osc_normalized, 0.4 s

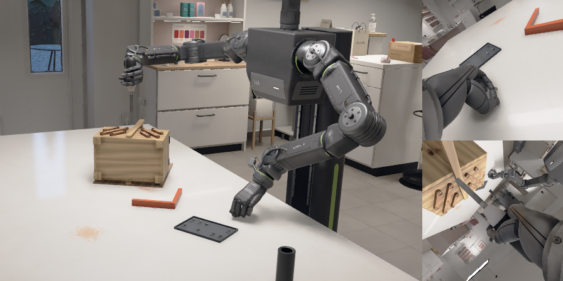R 527 -283 324, 86 48 -17, -51 83 -22, 0, tips 14 41 101, 18 46 104, 4 29 99, -11 39 103, -23 39 91. L 352 226 -5, 7 -21 -97, -95 -32 0, 0, tips 15 -33 88, 16 -46 89, 6 -36 59, -8 -34 53, -17 -33 48. Base. Camera 1152 1484 622, -47 -84 -26, -88 48 4

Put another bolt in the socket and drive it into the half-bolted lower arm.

[-0.002, -0.001, 0.001, 0.000, 0.000, 0.000, 1.00, 0.000, 0.000, 0.000, 0.000, 0.000, 0.000, 0.000, 0.000, 0.000, 0.000, 0.000, 0.000, 0.000, 0.000, 0.000, -0.001, -0.002, -0.001, 0.000, 0.000, 0.000, 0.99, 0.005, -0.010, -0.005, 0.005, 0.019, -0.005, 0.001, 0.001, -0.008, 0.000, -0.003, -0.009, 0.000, -0.003, -0.001, 0.000, 0.000, 0.000]
